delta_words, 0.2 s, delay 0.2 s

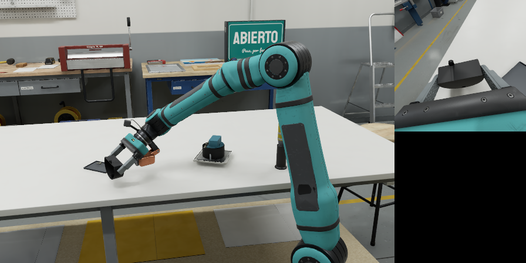R -309 528 1225, -70 57 -42, -57 -11 81, 93. Camera 607, -1 32 95, 100 2 0

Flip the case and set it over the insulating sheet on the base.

R right 24 up 27 away 16 tipaway 3 cw 4 tipright 5 close 10
